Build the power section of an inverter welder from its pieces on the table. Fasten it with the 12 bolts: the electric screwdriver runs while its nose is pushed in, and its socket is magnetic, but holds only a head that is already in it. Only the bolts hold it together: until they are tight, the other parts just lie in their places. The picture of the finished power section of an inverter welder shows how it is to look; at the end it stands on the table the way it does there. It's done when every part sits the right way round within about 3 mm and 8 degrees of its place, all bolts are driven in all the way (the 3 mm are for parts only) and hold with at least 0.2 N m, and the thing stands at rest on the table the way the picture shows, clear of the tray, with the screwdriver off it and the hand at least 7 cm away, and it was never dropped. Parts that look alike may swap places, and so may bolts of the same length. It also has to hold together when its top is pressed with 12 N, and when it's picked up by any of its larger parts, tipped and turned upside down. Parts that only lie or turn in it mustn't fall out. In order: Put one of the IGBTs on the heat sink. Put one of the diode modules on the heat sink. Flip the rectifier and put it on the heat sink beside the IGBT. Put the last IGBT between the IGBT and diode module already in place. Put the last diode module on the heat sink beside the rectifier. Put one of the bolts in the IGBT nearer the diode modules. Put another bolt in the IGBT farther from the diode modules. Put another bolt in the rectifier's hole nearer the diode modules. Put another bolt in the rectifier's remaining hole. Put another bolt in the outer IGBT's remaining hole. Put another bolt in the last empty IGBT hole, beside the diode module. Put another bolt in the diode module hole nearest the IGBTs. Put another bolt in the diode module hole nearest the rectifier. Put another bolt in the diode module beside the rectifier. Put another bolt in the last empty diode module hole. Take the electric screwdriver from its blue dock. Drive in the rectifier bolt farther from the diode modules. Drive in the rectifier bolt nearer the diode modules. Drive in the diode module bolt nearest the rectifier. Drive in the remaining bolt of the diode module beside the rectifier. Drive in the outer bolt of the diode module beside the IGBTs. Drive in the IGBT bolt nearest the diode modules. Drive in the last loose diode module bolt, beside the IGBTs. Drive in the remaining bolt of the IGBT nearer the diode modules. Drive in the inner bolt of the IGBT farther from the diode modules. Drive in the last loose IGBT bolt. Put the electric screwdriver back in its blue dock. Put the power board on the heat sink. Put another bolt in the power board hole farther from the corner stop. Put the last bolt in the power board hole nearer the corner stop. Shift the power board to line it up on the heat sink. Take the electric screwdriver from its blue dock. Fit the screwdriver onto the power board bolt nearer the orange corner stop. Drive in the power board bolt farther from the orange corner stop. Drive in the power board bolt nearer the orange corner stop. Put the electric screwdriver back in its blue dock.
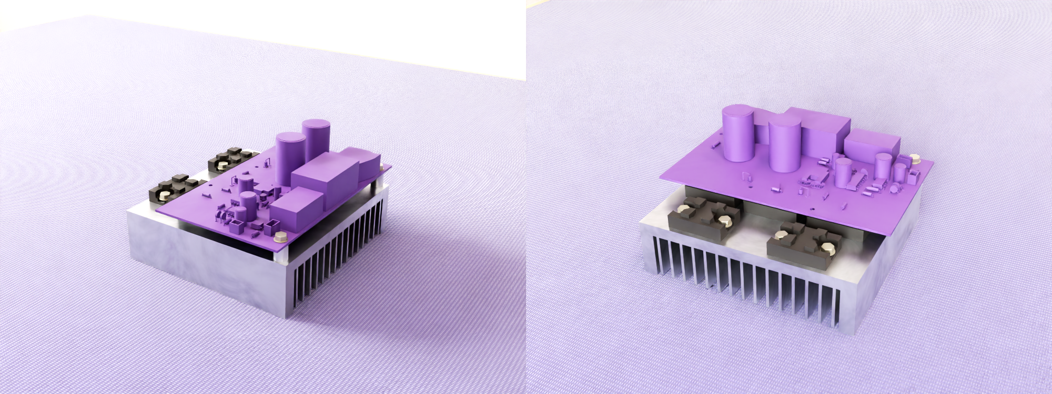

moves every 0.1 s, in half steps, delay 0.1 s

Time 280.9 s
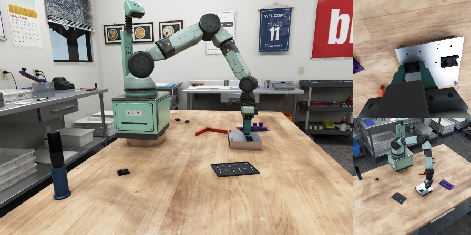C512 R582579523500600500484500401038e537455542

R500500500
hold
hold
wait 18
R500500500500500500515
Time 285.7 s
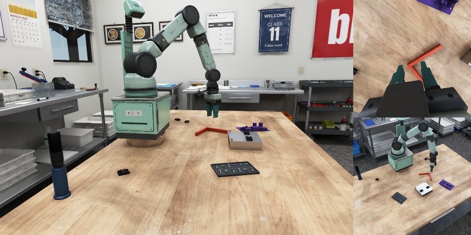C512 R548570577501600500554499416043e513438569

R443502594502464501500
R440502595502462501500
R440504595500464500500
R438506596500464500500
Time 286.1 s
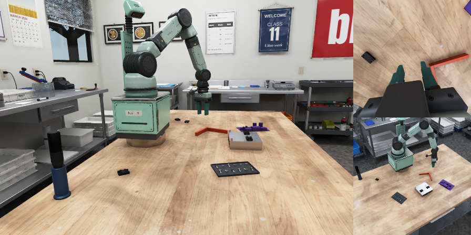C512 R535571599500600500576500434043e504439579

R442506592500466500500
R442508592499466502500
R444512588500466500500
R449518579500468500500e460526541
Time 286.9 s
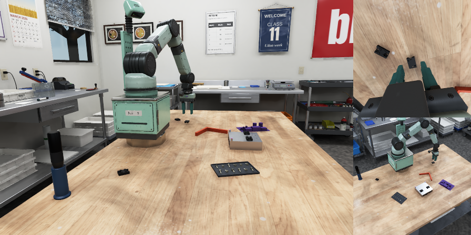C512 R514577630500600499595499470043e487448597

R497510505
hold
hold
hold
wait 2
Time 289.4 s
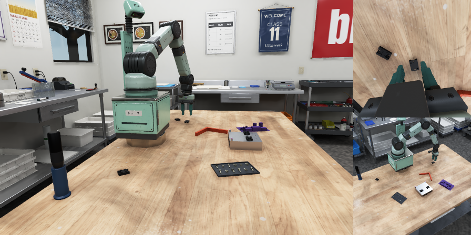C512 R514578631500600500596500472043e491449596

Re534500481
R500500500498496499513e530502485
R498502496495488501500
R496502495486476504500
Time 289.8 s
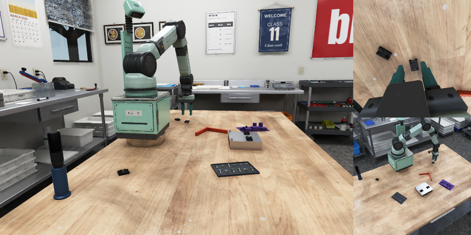C512 R514578631500600500596500472043e497449592

R492504493477462503500
R492506491471448502500
R491506488468440500500
R494504487465440496500
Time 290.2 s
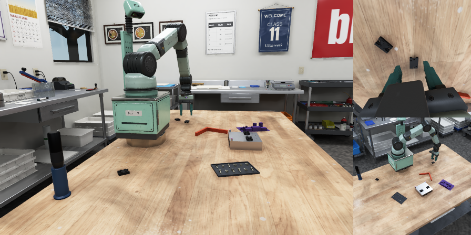C512 R512579629500599486600499498056e498453595

R494504490466438492500
R496504491465438489500
R498502492467438485500
R499502495470438480500
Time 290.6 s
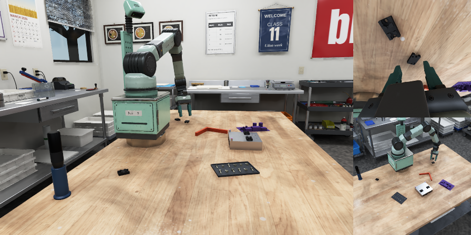C512 R511580627513594468593499536056e490459601

R500502496474438478500
R499502497475436476500
R502500501478436474500
R501502503482440471500
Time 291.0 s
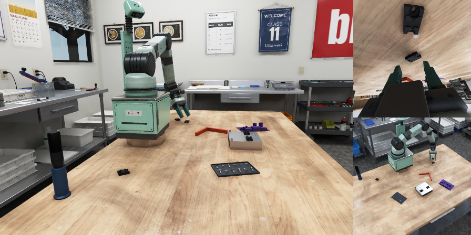C512 R511580626542582461569499572056e476463608

R501506503485448473500
R504512500491460479500
R510518499496476486500e452528511
R511524497498488492500
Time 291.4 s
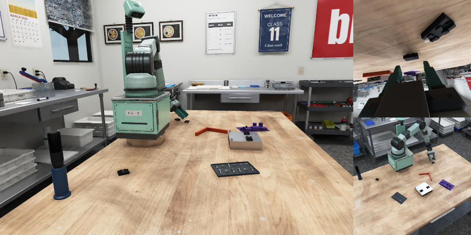C512 R512581627571567476533500594056e460467611

R508524498499496497500
R505522499
R502516501
R502508501500500500460
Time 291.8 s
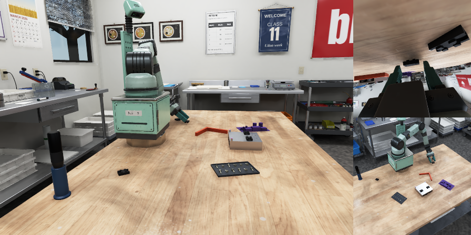C512 R514586626574564479527500596056e456472613

R499502502500500500460
R500500500500500500460
R500500500500500500460
R500500500500500500490
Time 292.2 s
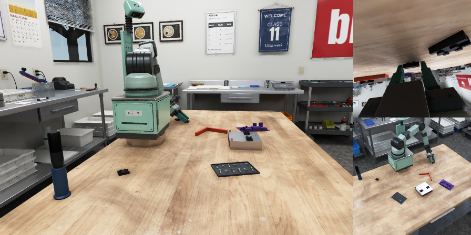C512 R514587626574564479527500596038e456473613

R500500500500500500490
R500500500500500500490
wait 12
R500496500501500503500
R500492500501500505500
R502486501504500516500
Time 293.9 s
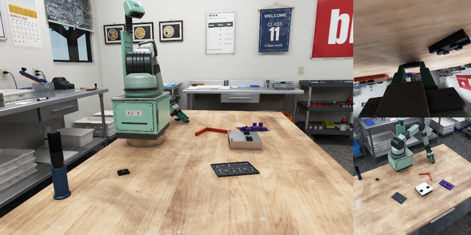C512 R514587626573565479527500596038e457473613

R503484499510500531500
R505484499514500547500
R505488496516500560500
R505492496519500567500
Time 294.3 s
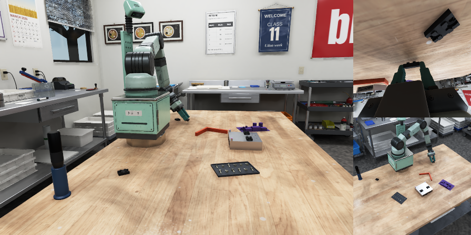C512 R514584626555582485527500596038e466462609

R504496498520500569500
R502500501520500569500e677484401
R502502501520500569500e670514393
R502506501520500569500e669544383
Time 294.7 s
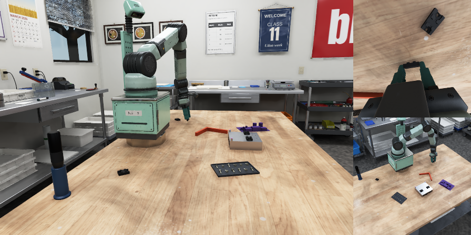C512 R515583626518598495527500596038e499452593

R500510500520500569500
R499512502522502570500
R499510502521502568500
R499510502519500559500
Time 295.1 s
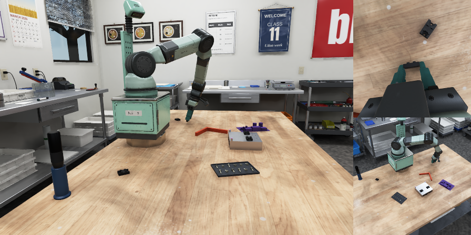C512 R515585626465593510527500596038e532466569

R500510500516500548500
R501512498510500534500
R500510500504500516500
R497510501501500505500
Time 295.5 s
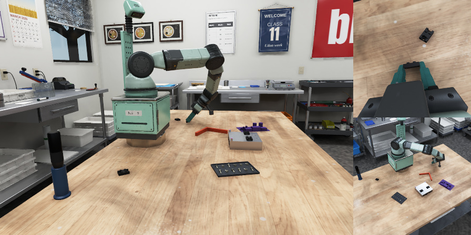C512 R515587626440578517527500596038e543488554

R499506502
hold
R500504500
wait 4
R500504500498502499514
R500504500498500499510
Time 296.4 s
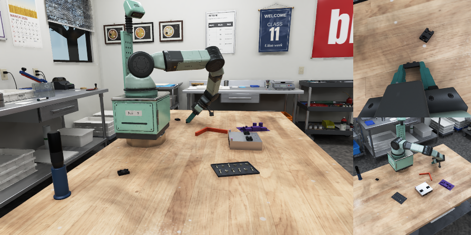C512 R515588626438577518527499596038e544491553

hold
hold
R498500499499502495500
R498498499496502486500
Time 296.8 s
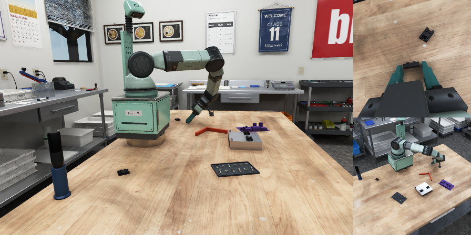C512 R515588626439577517527500596048e544491553

R497498501492500470500
R496498502486498453500
R494494503480498438500
R496492502480500431500
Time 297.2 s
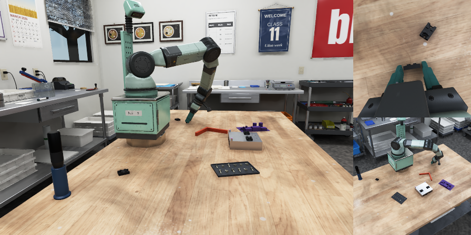C512 R515588626455588513527500596048e539479560

R497490501479500428500e343384643
R498490499478500430500e324420636
R495492501478500430500e317458625
R495498501479500428500e312494613
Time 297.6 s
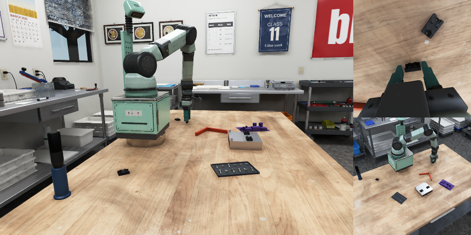C512 R514586626506600498527500596048e511456587

R496502502479500425500
R498502503479500425500
R498500503481500429500
R495502501482500439500
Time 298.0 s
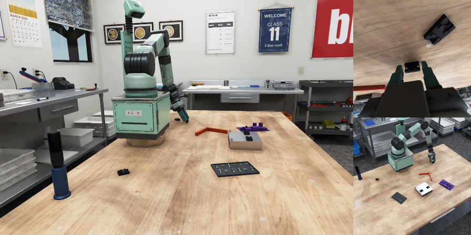C512 R513586627553584485527500596048e474459607

R496504500488500454500
R498506499493500473500
R500506500495500488500
hold
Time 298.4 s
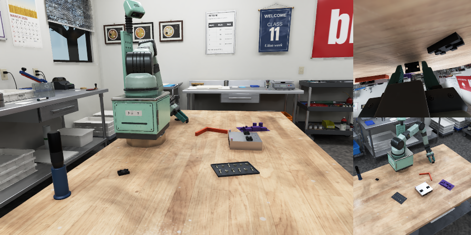C512 R512587627573565480527499596048e456472613

hold
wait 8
R503500499500500500460
R503500499500500500460
R503500499500500500460
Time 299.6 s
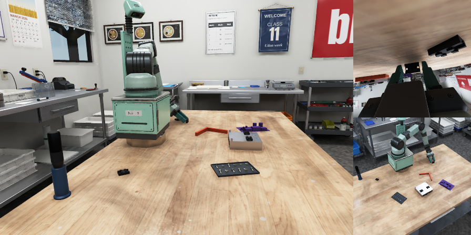C512 R512587627574564479527500596047e456473613

R500502500500500500490
R500502500500500500490
R500502500500500500490
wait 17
R500498500
R500494500
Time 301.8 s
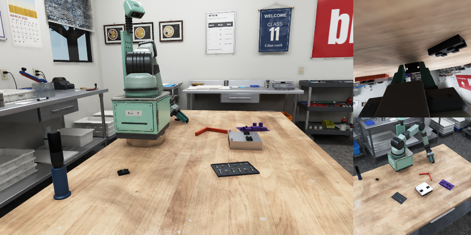C512 R512587627574564479527500596037e456473613

R501488498
R501482498
R506474490501506503500
R511470476503514506500
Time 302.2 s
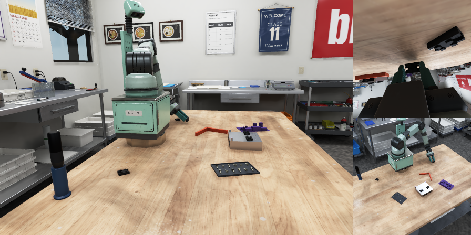C512 R512584627574564479527500596037e456471613

R520466458506528513500
R525466441508540518500
R536466422512550523500
R538470411516556525500
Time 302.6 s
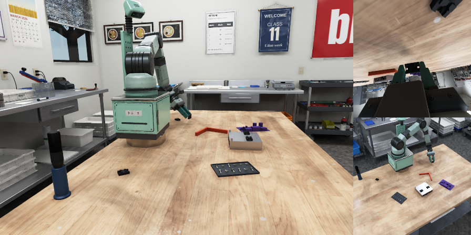C512 R517578617561572468547499588037e465461609

R541474406520562525500
R540476407521564524500
R545476406525564521500
R544476412527562518500
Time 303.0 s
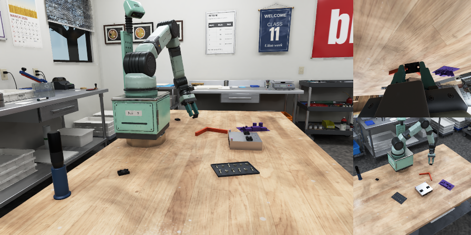C512 R525572598531586459580499560037e487448597

R545478415530562515500
R546480413532564512500
R547486414533564507500
R551488416532564505500
